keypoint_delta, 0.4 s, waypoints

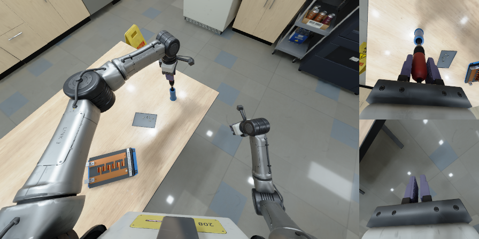R 313 662 208, -12 95 29, 92 0 39, 9. L -46 507 449, 0 100 0, -25 0 -97, 30. Base. Camera 739, 0 93 36, 100 0 0

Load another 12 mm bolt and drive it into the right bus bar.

R500500501491499496509499503 L501430500508499529493499471 B500500500
